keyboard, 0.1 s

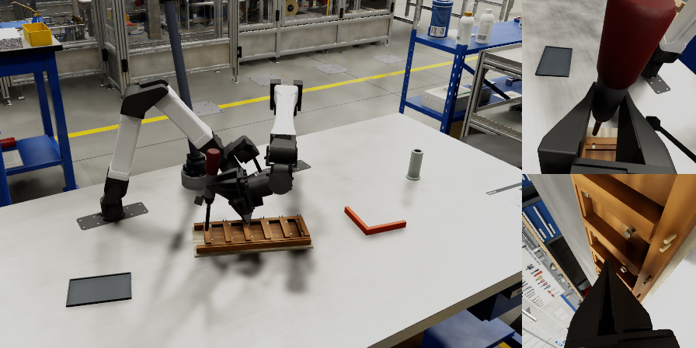R -20 825 1256, 54 56 -63, -24 82 53, 0. L -109 669 1185, -96 27 -7, -7 2 100, 29. Camera 873, 1 48 88, 100 -2 0

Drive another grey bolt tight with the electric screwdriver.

L> r6 k1 j1 x10
